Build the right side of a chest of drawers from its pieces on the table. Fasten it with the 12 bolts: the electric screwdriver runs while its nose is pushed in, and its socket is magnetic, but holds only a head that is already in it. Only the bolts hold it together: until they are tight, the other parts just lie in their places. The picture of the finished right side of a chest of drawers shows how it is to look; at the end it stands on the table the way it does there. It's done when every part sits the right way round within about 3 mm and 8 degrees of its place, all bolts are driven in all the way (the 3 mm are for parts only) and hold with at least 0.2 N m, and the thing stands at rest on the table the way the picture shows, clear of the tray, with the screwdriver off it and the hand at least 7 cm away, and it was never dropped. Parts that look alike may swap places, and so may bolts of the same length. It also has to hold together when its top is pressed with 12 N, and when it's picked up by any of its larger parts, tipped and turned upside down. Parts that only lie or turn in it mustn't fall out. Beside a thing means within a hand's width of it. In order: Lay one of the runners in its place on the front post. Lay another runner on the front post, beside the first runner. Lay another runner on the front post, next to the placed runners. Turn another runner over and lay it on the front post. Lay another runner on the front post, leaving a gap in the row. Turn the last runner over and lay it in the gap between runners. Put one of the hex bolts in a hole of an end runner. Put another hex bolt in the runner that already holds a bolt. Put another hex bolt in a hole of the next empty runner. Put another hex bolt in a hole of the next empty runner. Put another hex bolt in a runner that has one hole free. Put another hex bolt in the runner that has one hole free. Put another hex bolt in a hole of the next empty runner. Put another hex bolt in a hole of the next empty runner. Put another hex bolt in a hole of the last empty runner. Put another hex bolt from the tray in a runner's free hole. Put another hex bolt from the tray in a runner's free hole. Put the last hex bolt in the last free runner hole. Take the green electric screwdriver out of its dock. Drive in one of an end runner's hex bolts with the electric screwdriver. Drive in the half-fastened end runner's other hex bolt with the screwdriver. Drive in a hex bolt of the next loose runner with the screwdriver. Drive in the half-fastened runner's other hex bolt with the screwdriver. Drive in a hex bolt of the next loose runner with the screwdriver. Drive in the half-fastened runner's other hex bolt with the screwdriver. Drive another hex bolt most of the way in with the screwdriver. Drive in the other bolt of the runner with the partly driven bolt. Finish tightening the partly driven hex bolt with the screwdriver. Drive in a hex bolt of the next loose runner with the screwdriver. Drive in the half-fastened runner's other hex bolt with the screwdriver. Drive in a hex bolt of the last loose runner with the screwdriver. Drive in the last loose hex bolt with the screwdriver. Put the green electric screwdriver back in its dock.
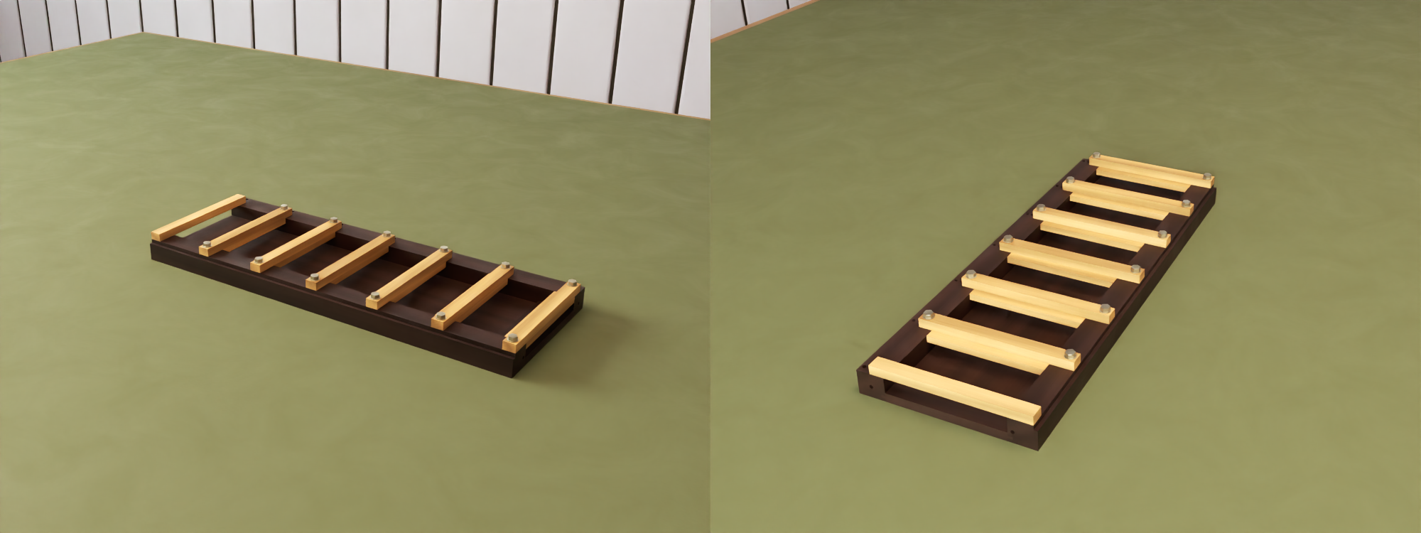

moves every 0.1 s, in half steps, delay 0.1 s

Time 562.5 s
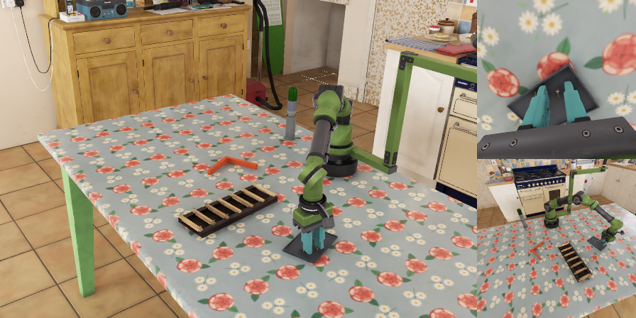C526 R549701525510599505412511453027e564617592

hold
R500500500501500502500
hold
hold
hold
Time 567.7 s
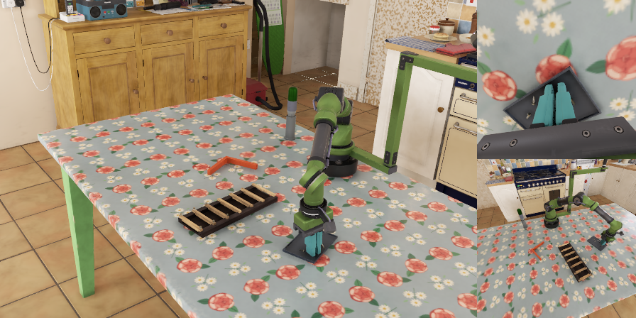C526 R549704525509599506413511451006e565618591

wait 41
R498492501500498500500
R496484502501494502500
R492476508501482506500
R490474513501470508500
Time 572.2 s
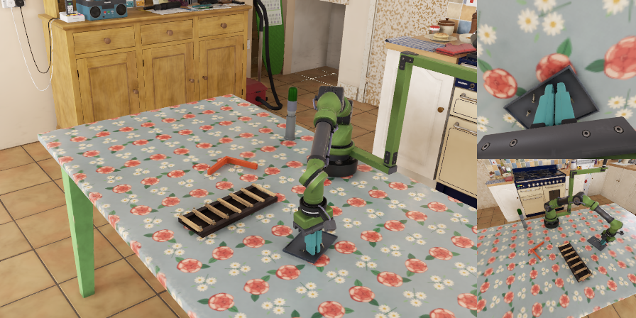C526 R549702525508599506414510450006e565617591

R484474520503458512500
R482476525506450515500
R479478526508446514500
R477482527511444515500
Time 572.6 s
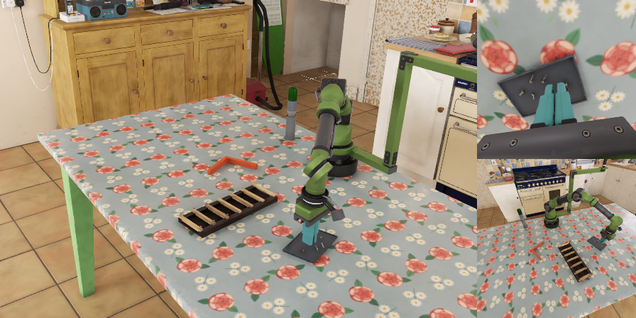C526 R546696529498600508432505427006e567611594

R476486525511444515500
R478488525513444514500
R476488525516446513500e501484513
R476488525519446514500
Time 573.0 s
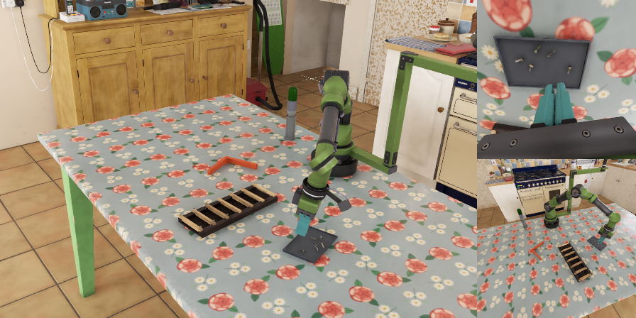C526 R541693534483598512467506406006e569606596

R476490525521446513500
R478490525523446512500
R474492526524448511500
R474492526526448511500
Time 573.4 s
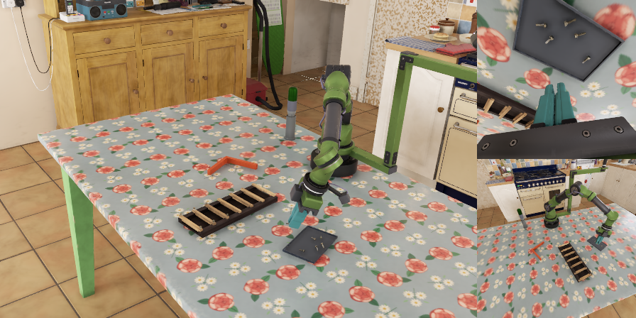C526 R535691540467593516506519402006e570603599

R474492526528450510500
R474492526530452509500
R474492526532452508500
R472490525534452509500
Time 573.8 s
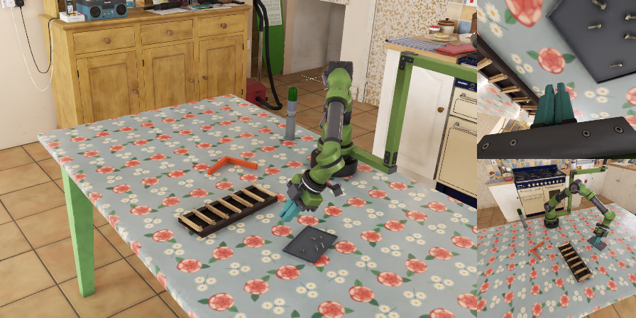C526 R530689545455587519536537414006e571601600

R472492525536454508500
R473494524538456508500
R476494525540456507500
R476494525540458507500
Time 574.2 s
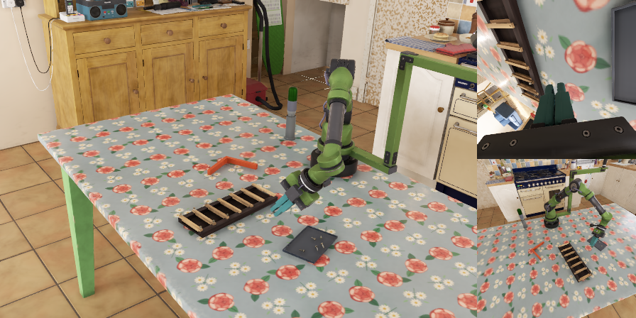C526 R524688551441578523560561449006e573600601

R473496524542460506500
R473496523544462507500
R473496524546464506500
R475496524546464506500
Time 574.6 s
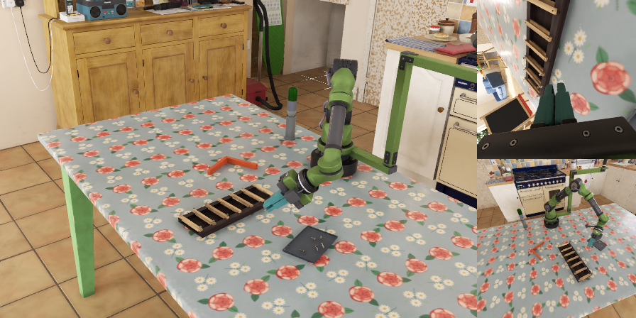C526 R518686556430567525567574490006e574600600

R475496524548466506500
R476496519550468505500
R476498519550470505500
R476500521552472504500
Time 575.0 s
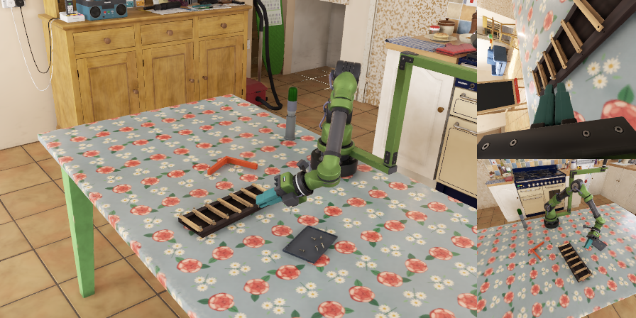C526 R512686561420554528560572534006e576602598

R476502521552474504500
R476502519554476503500
R476504519554478503500
R476506519554480503500
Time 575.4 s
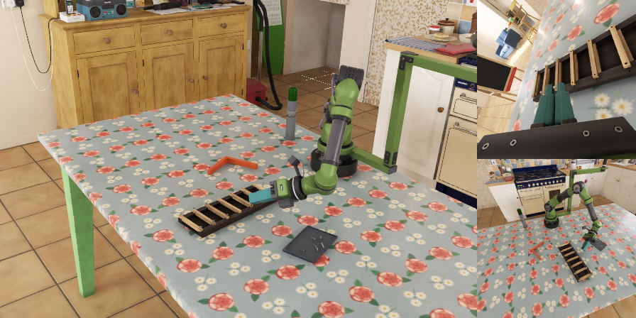C526 R507686565413540529548553570006e578605595

R475510517556482504500
R477512517555484502500
R481516512546488502500
R485518511536490502500
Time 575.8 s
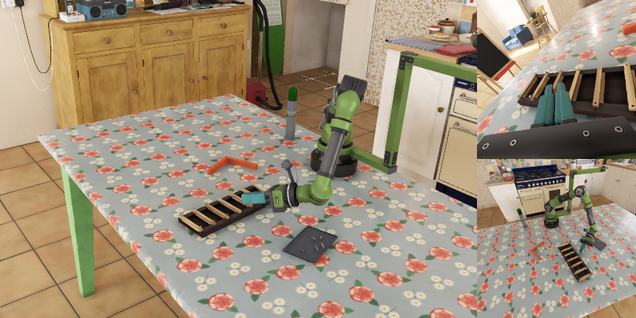C526 R502688569408525530536520591006e579611591

R491518508525494502500e495524487
R494518507515498500500
R497514503509500501500
R498510501
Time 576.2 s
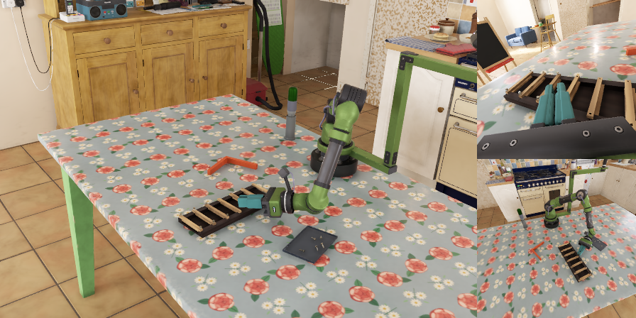C526 R499692571406517530531501595006e579617588

R500506500500498500500
hold
hold
hold
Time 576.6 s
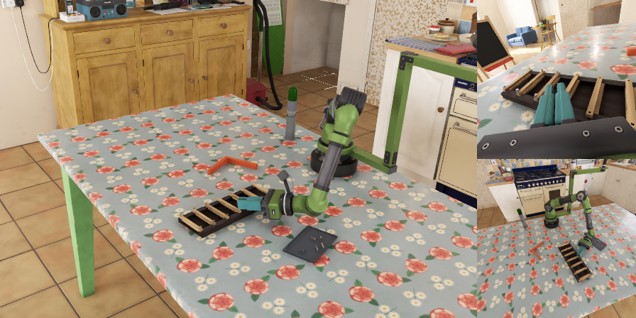C526 R499693571406517530530500595006e579618587

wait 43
R500502500
R500504500
R500506500
R500506500
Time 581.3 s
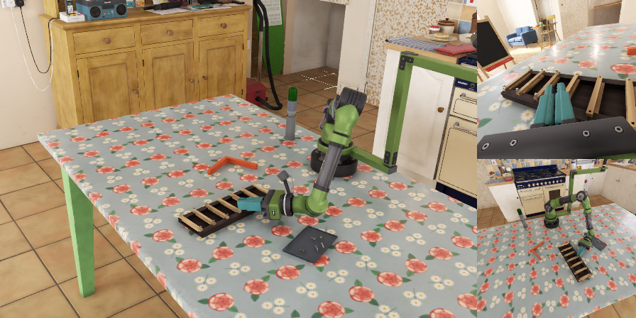C526 R499694571406517530530500595006e579619587

R500508500
R501508502
R501508502
hold
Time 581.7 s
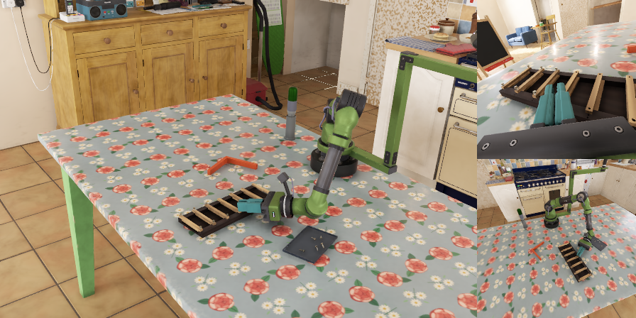C526 R499695571406517530530500595006e579620587

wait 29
R499500498
hold
hold
hold
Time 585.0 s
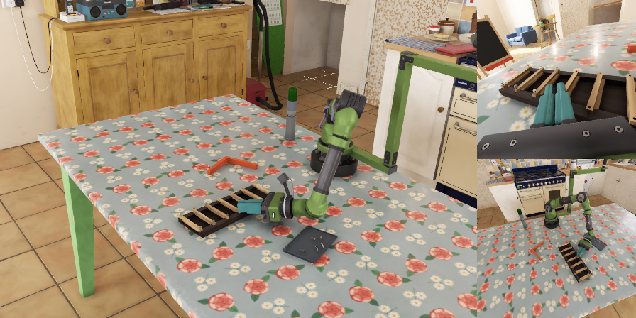C526 R499696571406517530530500595006e578620587

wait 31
R498500501500500500514
R498500501500500500503
R500500500500500500507
hold
hold
hold
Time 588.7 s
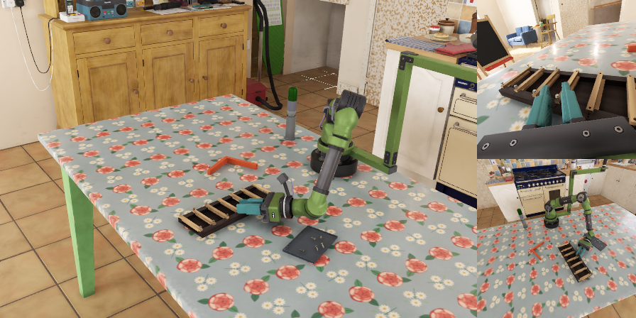C526 R499696571406517530530500595013e578620587

hold
hold
hold
hold
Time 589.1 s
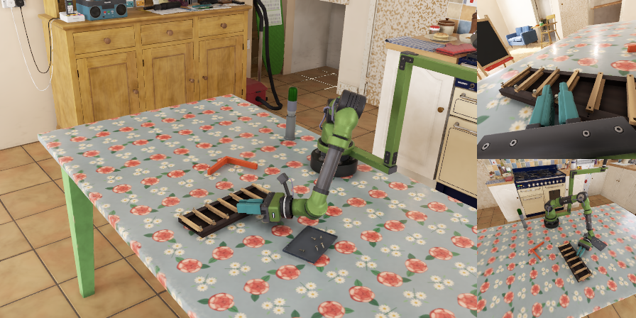C526 R499696571406517530530500595013e578620587

hold
hold
hold
hold
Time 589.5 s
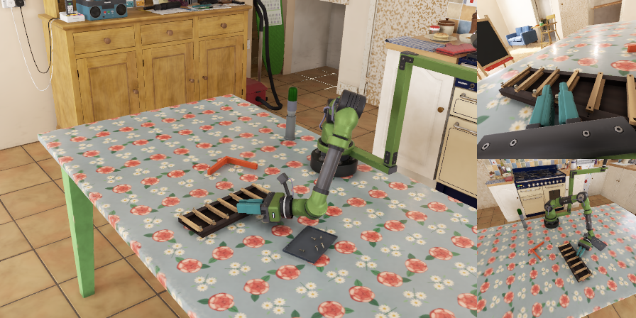C526 R499696571406517530530500595013e578620587

hold
hold
hold
hold
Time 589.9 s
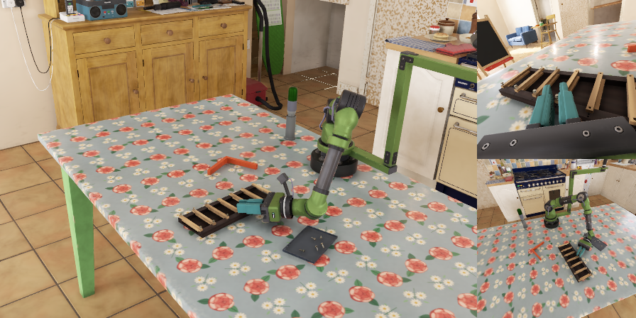C526 R499696571406517530530500595013e578620587

hold
hold
hold
hold
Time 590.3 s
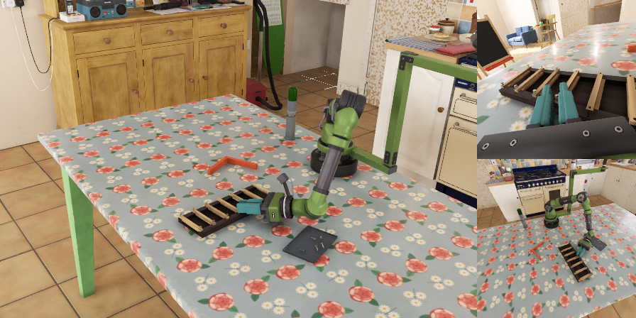C526 R499696571406517530530500595013e578620587

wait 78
R500498500
R502490499499502498500
R507480495496502495500
R519472488485502489500
R531470480475504482500
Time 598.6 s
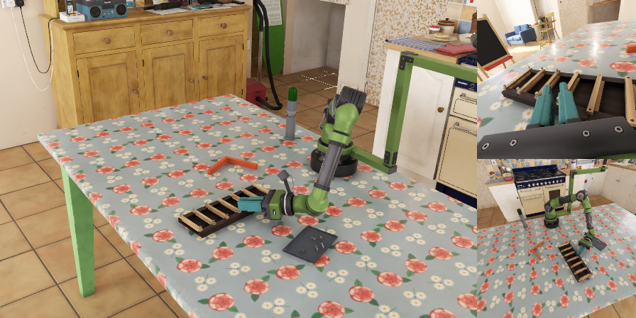C526 R500693570407520530531502595013e579618588

R545472472467508475500
R555478466461512469514
R560486461457516466500
R561492459456518464500
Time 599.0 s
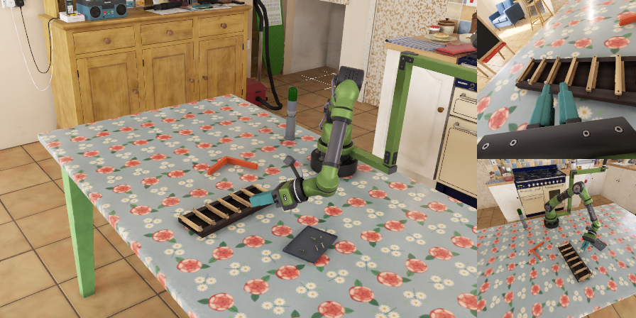C526 R511687564415546528540519590013e578605596

R561496459458520463500
R562498461460522463500
R562500461464524461500
R563504460466526460500
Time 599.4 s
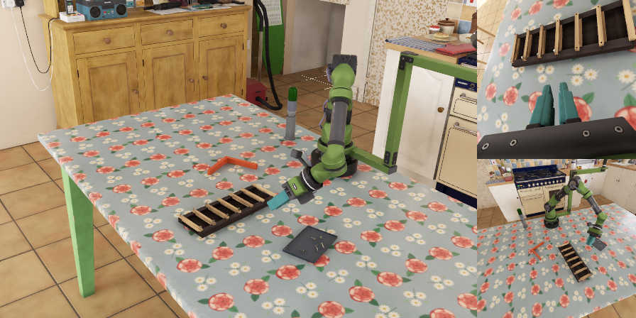C526 R524686555436574521560530574013e574597603

R563510458468530460500
R564514457469532459500
R563516460471532458500
R563518460474532459500
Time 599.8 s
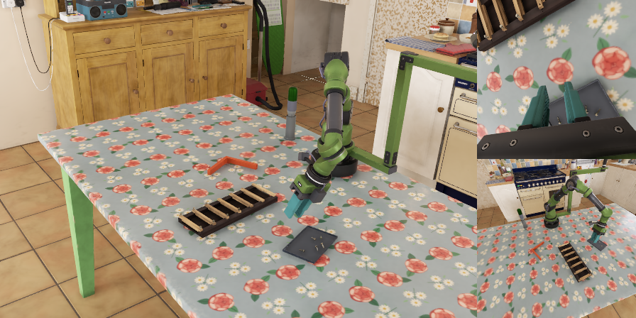C526 R538689547466593513582523551027e569596605

R562524461477532457500
R560530463482532458500
R549534468487528464500
R537536475491520473500
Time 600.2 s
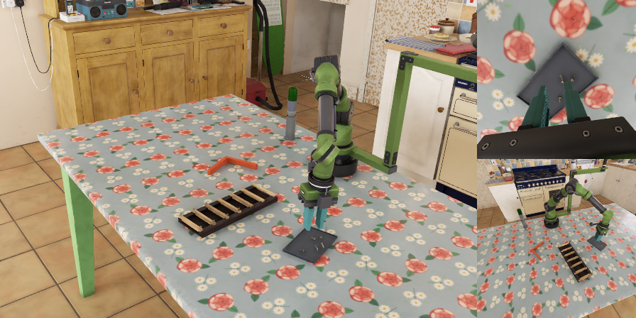C526 R551694538498600502596502528027e563599605

R522532486495512483500
R514524492496506491500
R505516496
R502510499499502498500
